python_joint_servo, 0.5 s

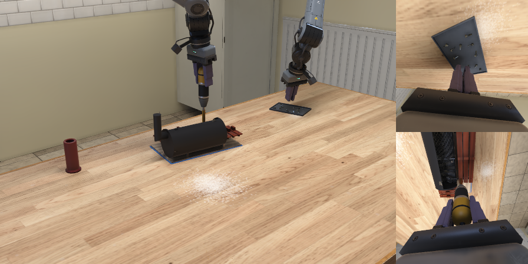R joints 59 53 -106 117 -53 -30 54, 286 -209 217, 0 12 -99, -100 0 0, 36. L joints 52 31 -117 75 -54 -13 -58, 266 271 54, -29 12 -95, -27 -96 -4, 8. Torso joints 665. Base. Camera 1437 -1178 647, -72 59 -38, 64 77 -1
right.servo_j([1.034, 0.932, -1.849, 2.049, -0.921, -0.527, 0.935])
right.gripper.move(0.036)
left.servo_j([0.903, 0.541, -2.048, 1.302, -0.941, -0.232, -1.018])
left.gripper.move(0.008)
torso.move(0.665)
base.move(0.000, 0.000, 0.000)

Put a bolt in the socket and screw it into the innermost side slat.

right.servo_j([1.028, 0.931, -1.851, 2.040, -0.909, -0.527, 0.923])
right.gripper.move(0.000)
left.servo_j([0.833, 0.682, -1.918, 1.428, -0.859, -0.358, -0.607])
left.gripper.move(0.009)
